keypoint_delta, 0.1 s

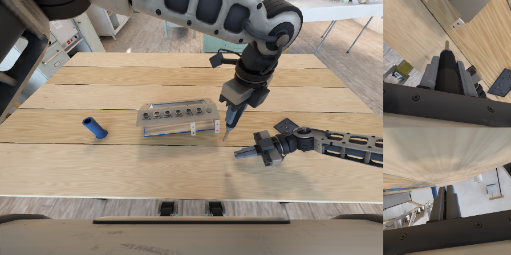R 172 451 192, -90 44 -8, 9 0 -100, 2. L 120 284 238, 0 100 0, 80 0 60, 28. Base. Head 0 55. Camera 486, 0 82 57, 100 0 0

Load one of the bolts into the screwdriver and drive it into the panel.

R476501495500500496500500504 L500499499477500484522500518 B500500500
